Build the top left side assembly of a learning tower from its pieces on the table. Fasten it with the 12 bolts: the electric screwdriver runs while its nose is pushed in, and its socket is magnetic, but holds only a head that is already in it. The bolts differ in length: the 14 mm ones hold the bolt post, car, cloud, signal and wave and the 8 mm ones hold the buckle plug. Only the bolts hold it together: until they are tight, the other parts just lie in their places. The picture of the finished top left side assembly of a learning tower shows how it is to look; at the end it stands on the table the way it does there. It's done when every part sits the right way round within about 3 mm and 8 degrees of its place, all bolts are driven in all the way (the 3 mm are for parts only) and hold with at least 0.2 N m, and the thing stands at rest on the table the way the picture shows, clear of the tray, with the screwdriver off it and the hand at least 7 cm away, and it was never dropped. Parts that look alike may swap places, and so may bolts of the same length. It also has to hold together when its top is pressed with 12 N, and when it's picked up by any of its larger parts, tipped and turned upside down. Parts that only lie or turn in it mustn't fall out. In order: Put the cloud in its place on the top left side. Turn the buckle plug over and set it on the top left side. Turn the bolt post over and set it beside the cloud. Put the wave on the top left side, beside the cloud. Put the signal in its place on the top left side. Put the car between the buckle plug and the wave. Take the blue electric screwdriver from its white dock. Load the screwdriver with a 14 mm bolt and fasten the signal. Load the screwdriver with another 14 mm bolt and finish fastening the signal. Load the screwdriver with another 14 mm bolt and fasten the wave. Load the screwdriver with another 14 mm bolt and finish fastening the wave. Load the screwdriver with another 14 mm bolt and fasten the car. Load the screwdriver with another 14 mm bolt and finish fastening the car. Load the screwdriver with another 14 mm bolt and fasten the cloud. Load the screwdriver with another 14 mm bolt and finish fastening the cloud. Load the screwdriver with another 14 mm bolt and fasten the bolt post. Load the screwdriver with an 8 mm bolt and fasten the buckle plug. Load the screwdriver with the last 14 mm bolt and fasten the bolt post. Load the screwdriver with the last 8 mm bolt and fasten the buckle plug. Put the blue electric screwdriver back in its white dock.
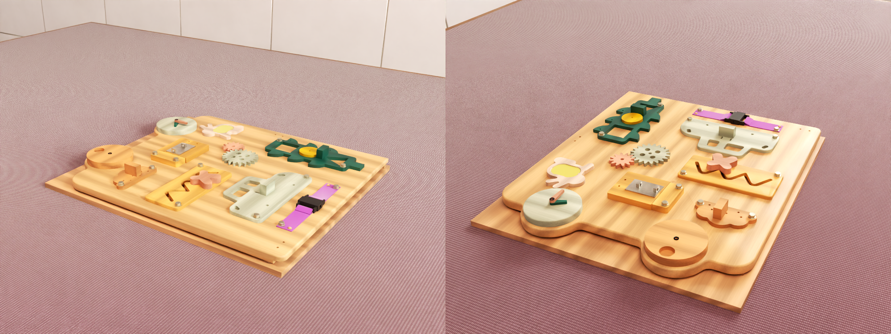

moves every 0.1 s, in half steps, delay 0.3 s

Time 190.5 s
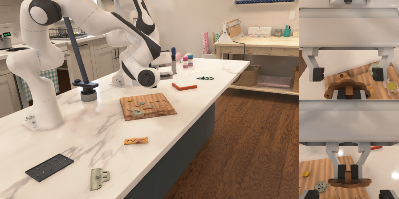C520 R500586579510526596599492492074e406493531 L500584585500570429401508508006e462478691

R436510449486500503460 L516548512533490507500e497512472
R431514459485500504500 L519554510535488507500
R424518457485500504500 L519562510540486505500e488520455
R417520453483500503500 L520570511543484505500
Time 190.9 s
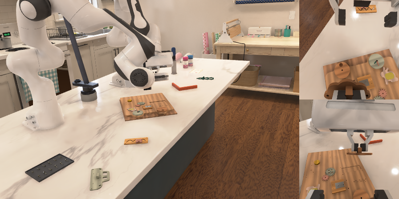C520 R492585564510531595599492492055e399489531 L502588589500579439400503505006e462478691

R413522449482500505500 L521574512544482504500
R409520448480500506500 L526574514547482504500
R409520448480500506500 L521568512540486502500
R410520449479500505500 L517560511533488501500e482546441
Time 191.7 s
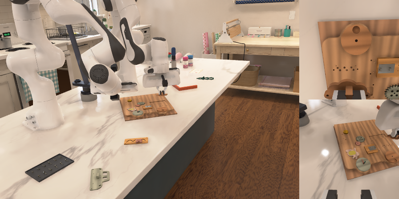C520 R457593544509554583600496492029e383477546 L511616594500600494402499482006e456491668

R409520448479500505500 L500506500500500500500
R410522446479500505500
R410522446480500506500
R409522448480502506500
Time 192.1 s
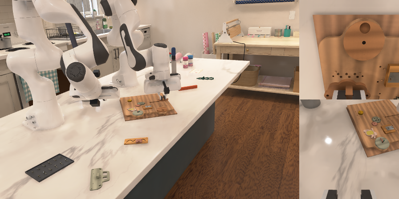C520 R437597532508566575600498491029e378474553 L511623594500600499402500481006e456496663

R409522448479502505500
R410520446479502505500
R409520445479500505500
R409520445477500506500
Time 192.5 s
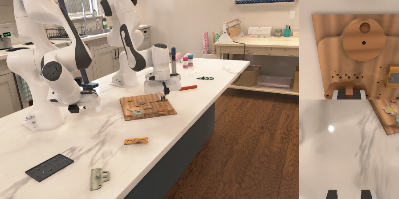C520 R418601521507576565600499490029e373473557 L511623594500600500402500481006e456496663

R409520445479502505500
R410520446479502505500
R409520448480502506500
R407520446480502506500
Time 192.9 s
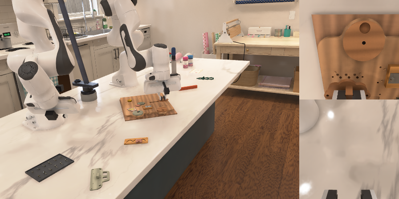C520 R399605509506585553599500489029e370472558 L511623594500600500402500481006e456496663

R407520443479502505500
R409520445479502505500
R410520446479502505500
R410520446479502505500
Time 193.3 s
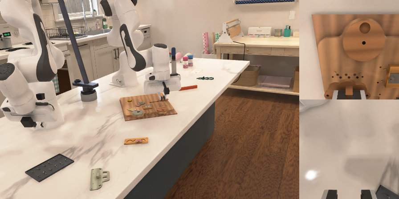C520 R379609498505591541599501487029e367473555 L511623594500600500402500481006e456496663

R409520445479502505500
R407518446477502503500
R407520446477502503500
R407520446479504505500
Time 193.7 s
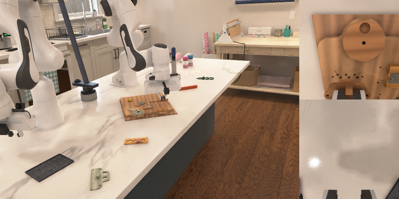C520 R360613486503596527599501485029e363474549 L511623594500600500402500481006e456496663

R413522449479504505500e464520454
R417522450480502503500
R434526461484502502500
R453526471489502503500
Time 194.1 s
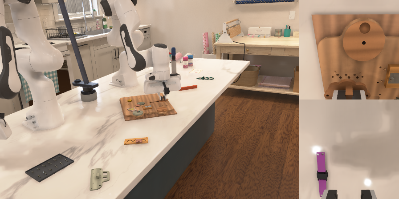C520 R340617475502599512599500483029e357477539 L511623594500600500402500481006e456496663

R474522483
R489516492496500501500
hold
hold
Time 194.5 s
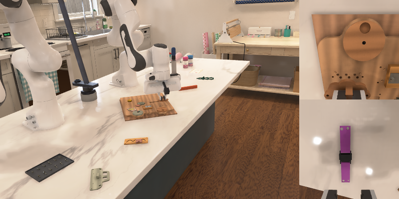C520 R326622467501600502598500481029e350481531 L511623594500600500402500481006e456496663

hold
hold
hold
hold
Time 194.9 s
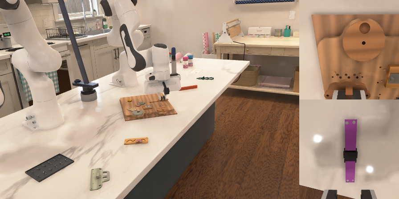C520 R324624466500600500598500481029e349482529 L511623594500600500402500481006e456496663

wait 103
R500504500 L500502500
R501508499 L500508500
R503516500 L500516500
R501524501 L500524500
R501532501 L501528499
R500534500 L501524501
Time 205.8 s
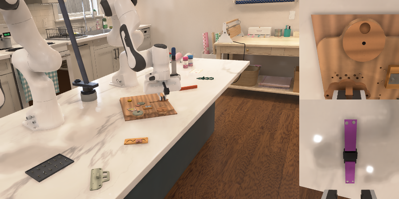C520 R325625466500600500598500481029e349483528 L511624594500600500402500481006e456496663

R500534500 L500516500
R500528500 L500510500
R500522500 L501508501
R500514500 L500504500
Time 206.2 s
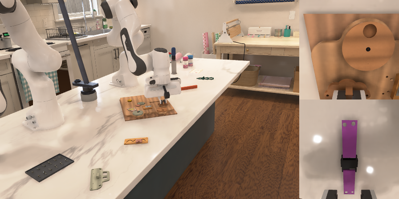C520 R325631466500600500598500481029e347486523 L511629594500600500402500481006e457499660

R501510501 L500504500
R500504500
L500502500
R500502500
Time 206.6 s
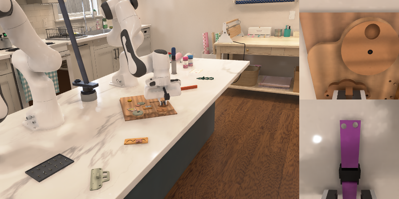C520 R325636466500600500598500481029e345489519 L511631594500600500402500481006e457500659

hold
hold
hold
hold
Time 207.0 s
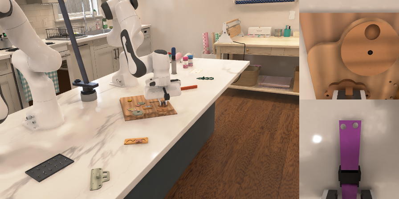C520 R325637466500600500598500481029e345490518 L511631594500600500402500481006e457500659

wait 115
R500500500501500501484
hold
hold
L500500500
L500500500500500500514
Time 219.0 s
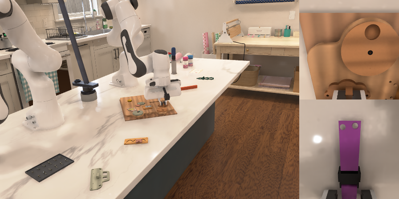C520 R325637466500600500598501482029e345490518 L511631594500600500402500481006e457500659

L500500500500500500508
hold
hold
hold
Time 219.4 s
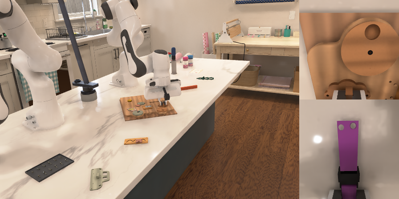C520 R325637466499600501598501481016e346490518 L511631594500600500402500481006e457500659

R500494500
R500486500
R500472500 L500498500
R500458503 L500494500
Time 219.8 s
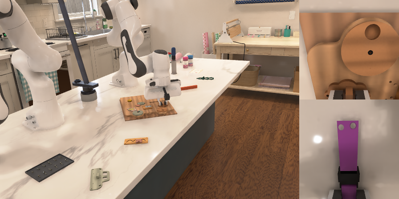C520 R325637466499600501598501481016e346490518 L511631594500600500402500481014e457500659

R503442503501502499500 L500484500
R507434504 L500472500
R517430511503506497500 L500460500499498501500
R531428519507512496500 L500452500497496503521e495472526
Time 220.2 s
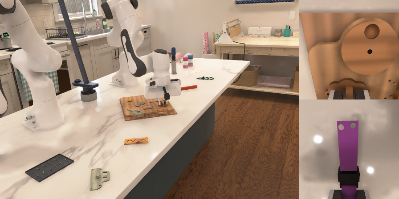C520 R325630466500600501598501481016e347486523 L511630594500600500402500481014e457500659

R549428528511516494500 L501448499490490507500
R563434539517520494500 L503450500482484513500
R573442546518524493500 L506458503473476522500
R577450550521526493500 L504466501468472527500
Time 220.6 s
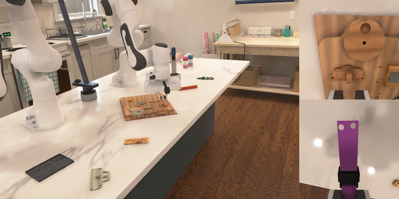C520 R330615469502600503597499475016e353478537 L511621594499600497402498478014e457495664

R579454551521528493500 L507472501467468532500
R580456553523528494500 L507472501465468536500
R581458554523526494500 L507472501467470537500
R583462555524526495500 L507468501467472537500
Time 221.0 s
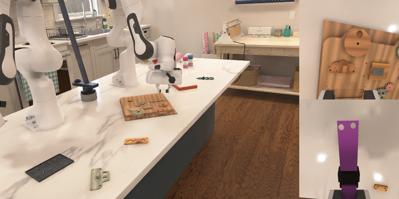C520 R345603479508598515590499457016e361473554 L512612594485596476410477464035e463488672

R586466555525528497500 L506468503468474541500e522492521
R586468555525528497500 L509470503471474544500
R584470557527526495500e516506544 L509470503472476546500
R584470557527526498500 L506468503471480547500
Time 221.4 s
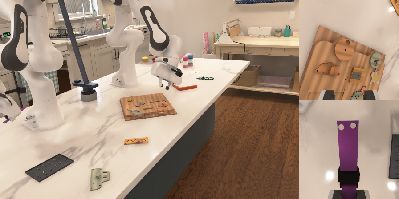C520 R363595491515595528580505440016e366472569 L514606594469580448430444455035e469485679

R584472557528526500500 L507468504472482549500
R586474555528526500500 L507470504474484550500
R586476555528526500500 L509470506472488551500
R586478558530524501500e505506521 L507470507474490553500
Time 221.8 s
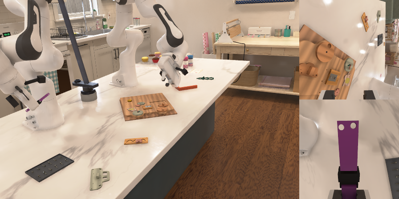C520 R380588503523588541566517427016e369473579 L515599595457554428461417461035e474484682

R586478558531524502500 L507472504477494550500
R589478558530524504500 L504474499478496546500
R589480558530524504500 L500482494482498536500
R589482558531522505500e500502506 L494488489488500524500
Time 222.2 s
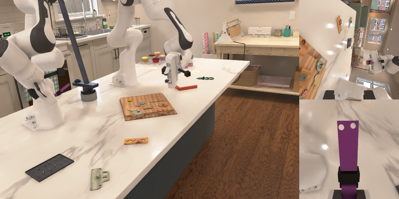C520 R399583515530579553551534421016e370475586 L517593596450522416499403475035e481486682

R587484557531522505500 L490494485495500514500
R586484555531520505500 L491498486
R587486557533520507500 L494500492
R589488555534520508500
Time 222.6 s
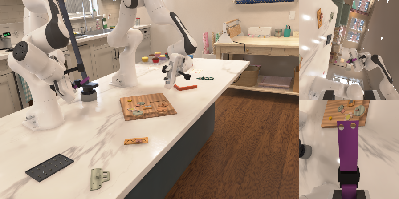C520 R417579527536569563535553423016e370475589 L516589594449501414521403486035e486490680

R589490555534518508500e511494474
R590490557533516509500
R590492557534516511500 L500500500
R587494557534516511500
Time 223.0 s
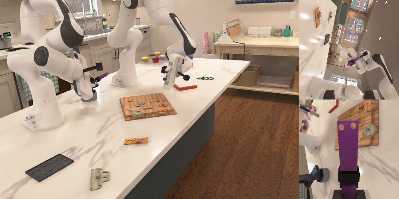C520 R436577539542555572520572434016e369475586 L515589592449500414522403486035e486491679

R587496557534516511500
R590498557534514511500
R591500558536512512500
R589502558534510514500
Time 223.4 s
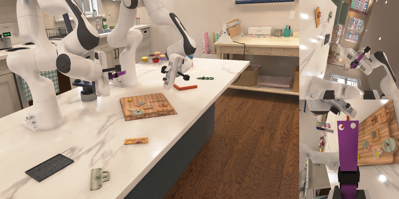C520 R454575551546540579506587452016e372473578 L515589592449500414522403486035e486491679

R587508560534510514500
R586512558534510514500
R584518557534508514500
R583524555534506514500e563544394
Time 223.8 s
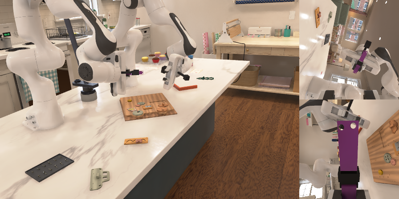C520 R473575564548525584494597475016e378473564 L515589592449501414522403486035e486491679

R579532551530504512500
R570538546526504511500
R554538539520504508500
R537534531513504507500
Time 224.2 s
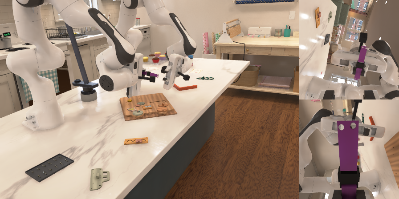C520 R491579576550508586483599500016e390479544 L515589592449501414522403486035e486491679

R524522521506502503500
R512510514
R504502507
hold
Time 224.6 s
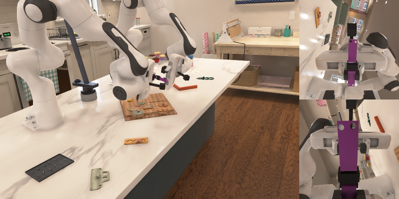C520 R501586583550500586478597513016e402491531 L515589592449501414522403486035e486491679

hold
hold
hold
hold
hold
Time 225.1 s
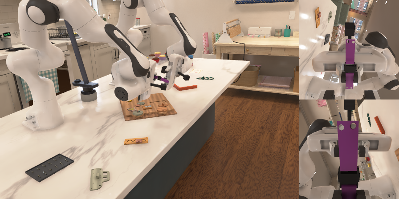C520 R502587585551500586478597513016e404493530 L515589592449500414522403486035e486491679

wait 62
L500500497
L497500494
L493498490499500499500
L487498482
L484498473
L480500469
L480500469500500497500
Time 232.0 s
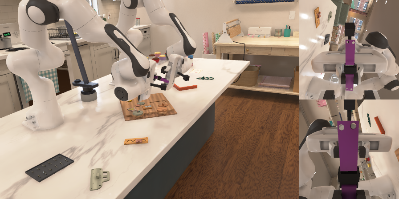C520 R502587585551500586478597513016e404493530 L515589591449500414522403487035e486491679

L483498472
L487498476
L490500482
L490500487
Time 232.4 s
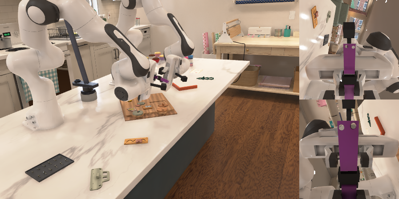C520 R502587585551500586478597513016e404493530 L511589585449500414521403487035e485491677

L496500493
hold
hold
L500502500500500500484
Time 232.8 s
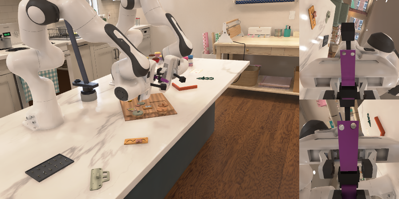C520 R502587585551500586478597513016e404493530 L508588581449501414521403487035e484492676

hold
L500500500
hold
hold
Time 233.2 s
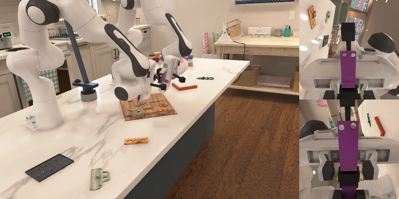C520 R502587585551500586478597513016e404492530 L508589581449501414521403487030e484492676

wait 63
R500502500500500500514
hold
hold
hold
hold
hold
hold
L500502500500500500497
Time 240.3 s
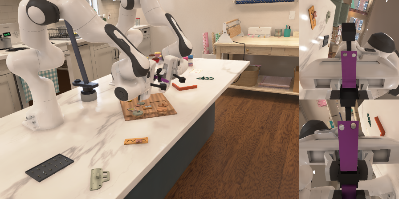C520 R502587585551500586478597513016e404493530 L508589581449501414520403487021e484492675

hold
hold
hold
R500498497
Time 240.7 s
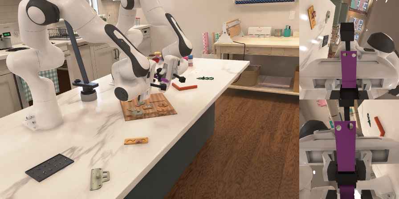C520 R502587585551500586478597513030e404493530 L508588581449501414520403487022e484492676

R497500494
R491500486 L501500504
R485500475 L504500510
R477500458 L507500518503498500500
R467502448499500501503 L509504528507500498500
